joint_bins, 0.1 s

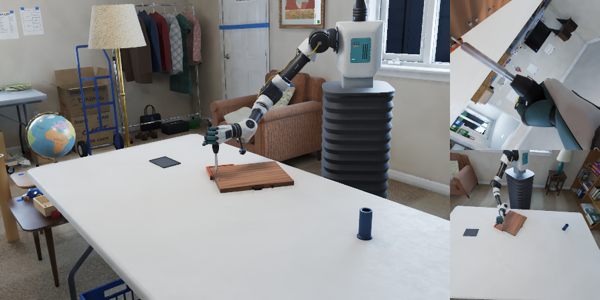R joints -7 43 62 -77 -39 46, 394 -691 179, 3 -100 -3, 100 3 1, 0, tips 35 64 102, 20 38 68, 6 37 67, -9 34 62, -23 34 57. Torso joints 420. Base. Camera 2206 -254 692, -94 -17 -29, -17 98 -4

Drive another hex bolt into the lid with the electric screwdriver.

126 128 130 130 127 127 0 128 128 128 129 128 128 128 128 128 128 128 128 128 128 128 128 128 128 128
